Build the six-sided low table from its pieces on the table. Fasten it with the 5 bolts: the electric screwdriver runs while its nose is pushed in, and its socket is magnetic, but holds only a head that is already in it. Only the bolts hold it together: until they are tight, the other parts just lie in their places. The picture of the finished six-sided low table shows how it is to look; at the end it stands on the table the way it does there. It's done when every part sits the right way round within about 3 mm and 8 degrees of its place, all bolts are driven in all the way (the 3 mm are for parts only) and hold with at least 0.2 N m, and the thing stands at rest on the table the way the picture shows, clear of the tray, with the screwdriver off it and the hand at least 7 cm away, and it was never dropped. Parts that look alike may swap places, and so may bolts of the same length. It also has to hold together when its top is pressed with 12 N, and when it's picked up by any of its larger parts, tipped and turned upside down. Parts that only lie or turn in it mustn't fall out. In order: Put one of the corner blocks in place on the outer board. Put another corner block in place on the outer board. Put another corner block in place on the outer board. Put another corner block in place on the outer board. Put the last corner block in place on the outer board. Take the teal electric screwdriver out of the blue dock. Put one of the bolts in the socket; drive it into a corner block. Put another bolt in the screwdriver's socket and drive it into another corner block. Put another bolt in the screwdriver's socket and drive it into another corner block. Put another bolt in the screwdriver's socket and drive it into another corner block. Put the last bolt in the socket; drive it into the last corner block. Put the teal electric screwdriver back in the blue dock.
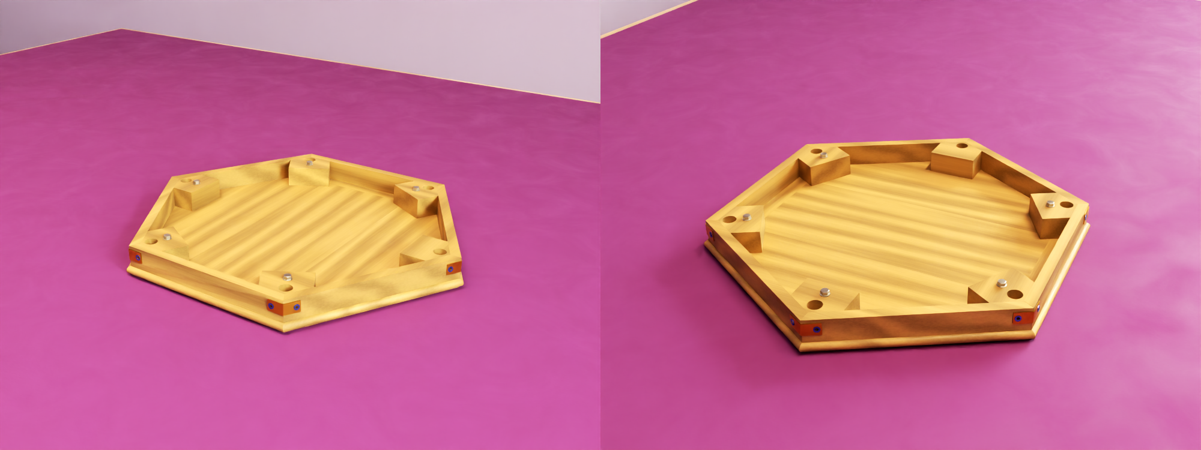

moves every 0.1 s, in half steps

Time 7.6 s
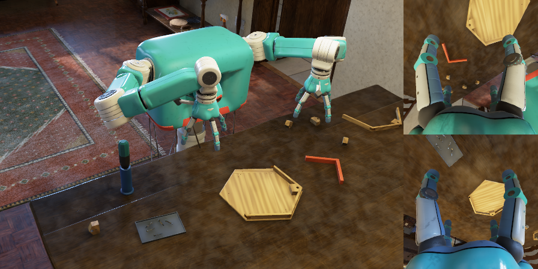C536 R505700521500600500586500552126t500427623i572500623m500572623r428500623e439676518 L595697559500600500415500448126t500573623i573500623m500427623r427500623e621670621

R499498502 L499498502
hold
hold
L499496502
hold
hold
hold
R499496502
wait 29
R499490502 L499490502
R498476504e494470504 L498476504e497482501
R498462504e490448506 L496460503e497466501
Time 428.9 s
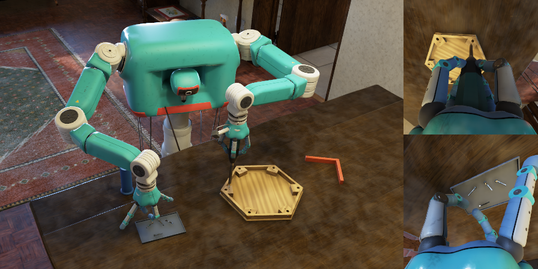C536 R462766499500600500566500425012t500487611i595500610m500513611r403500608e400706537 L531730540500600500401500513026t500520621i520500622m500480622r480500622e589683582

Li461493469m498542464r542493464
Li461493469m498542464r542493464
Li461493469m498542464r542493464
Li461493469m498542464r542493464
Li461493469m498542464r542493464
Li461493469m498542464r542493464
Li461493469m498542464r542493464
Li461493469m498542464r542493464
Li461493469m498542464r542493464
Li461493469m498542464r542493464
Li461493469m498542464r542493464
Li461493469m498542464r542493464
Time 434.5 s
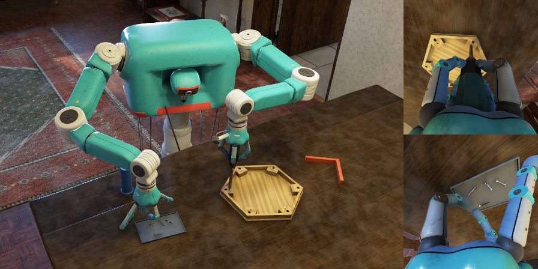C536 R462766499500600500566500425012t500487611i595500610m500513611r403500608e400706537 L531736540500600500401500514026t500520621i520500622m500480622r480500622e590686582

Li461493468m498542463r542494463
L499496502i461493468m498542464r542494464
Li461493468m498542464r542494464
Li461493468m498542464r542494464
L499498502i461493468m498542464r542494464
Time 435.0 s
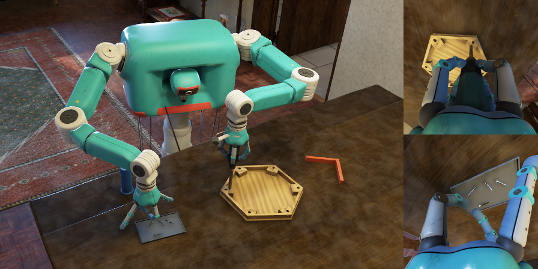C536 R462766499500600500566500425012t500487611i595500610m500513611r403500608e400706537 L531736540500600500401500514026t500520621i520500622m500480622r480500622e590686582

L499502502i461493468m498542464r542494464
L499508502i461493468m498542464r542493464
L499510502i461493469m498542465r541493465
L499510502i461493468m498542465r541493465
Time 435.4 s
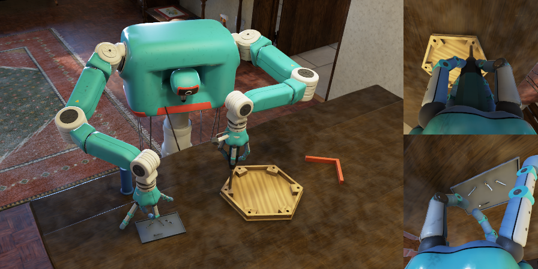C536 R462766499500600500566500425012t500487611i595500610m500513611r403500608e400706537 L531737540500600500401500514026t500520621i519500622m500480622r480500622e590687582

Li461493468m498542465r541493465
L501508502i461493468m498542465r542493465
Li461493468m498542465r541493465
L499510504i461493469m498542465r541493466
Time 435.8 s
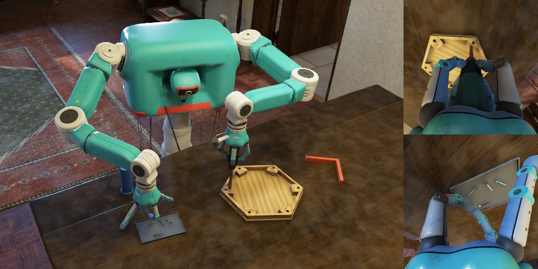C536 R462766499500600500566500425012t500487611i595500610m500513611r403500608e400706537 L531737540500600500401500514026t500520621i519500622m500480622r480500622e590687582

Li461493468m498542465r541493465
Li461493468m498541466r541493465
L501510502i461493468m498541466r541493465
Li461493469m498542466r541493466
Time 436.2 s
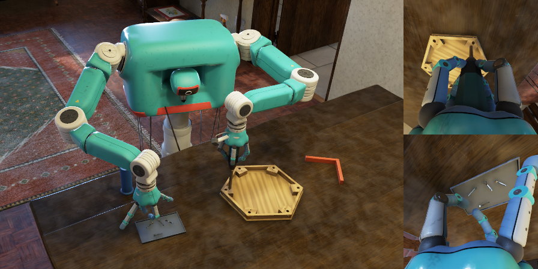C536 R462766499500600500566500425012t500487611i595500610m500513611r403500608e400706537 L531737540500600500401500514026t500520621i519500622m500480622r480500622e590687582

Li461493469m498542465r541493466
L499510502i461493469m498542465r541493466
Li461493468m498542465r541493465
L501510502i461493469m498541466r541493466
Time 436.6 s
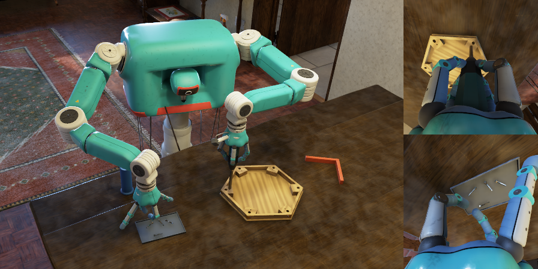C536 R462766499500600500566500425012t500487611i595500610m500513611r403500608e400706537 L531737540500600500401500513026t500520621i519500622m500480622r480500622e590687582

L501512502i461493469m498541466r541493466
Li461493469m498542465r541493466
Li461493469m498542465r541493466
Li461493468m498542465r541493465
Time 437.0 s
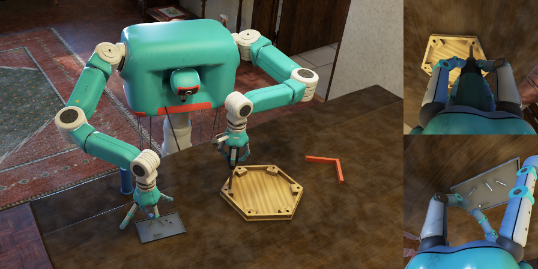C536 R462766499500600500566500425012t500487611i595500610m500513611r403500608e400706537 L531738540500600500401500514026t500520621i519500622m500480622r480500622e590687582

Li461493469m498541466r541493466
Li461493469m498541466r541493466
Li461493468m498542465r541493466
Li461493468m498542465r541493465
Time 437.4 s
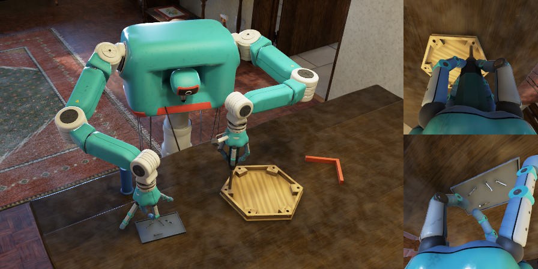C536 R462766499500600500566500425012t500487611i595500610m500513611r403500608e400706537 L531738540500600500401500514026t500520621i519500622m500480622r480500622e590687582

Li461493468m498542465r541493465
Li461493469m498541466r541493466
L499510502i461493468m498541465r541493466
L499512502i461493468m498542465r541493465
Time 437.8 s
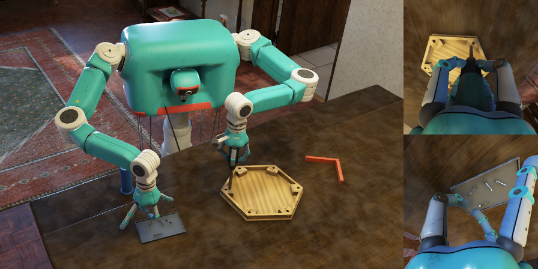C536 R462766499500600500566500425012t500487611i595500610m500513611r403500608e400706537 L531738540500600500401500514026t500520621i519500622m500480622r480500622e590687582

Lt499475484i461493468m498541465r541493465
L501510502i461493468m498541466r541493466
Li461493468m498541466r541493466
Li461493469m498541466r541493466
